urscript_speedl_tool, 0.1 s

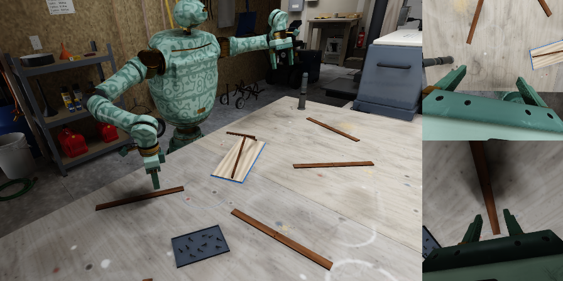R -232 542 704, 0 100 -1, -30 1 95, 46. L 340 289 1265, 13 97 -20, -83 0 -56, 110. Base. Camera 601, -3 48 87, 100 6 0

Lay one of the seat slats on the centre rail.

speedl(in_tool([-0.001, -0.004, 0.005, 0.00, 0.00, 0.00]), a=5) # right
rq_move(157) # right
speedl(in_tool([0.000, 0.000, 0.000, 0.00, 0.00, 0.00]), a=5) # left
rq_move(0) # left
set_base([0.000, 0.000, 0.00])
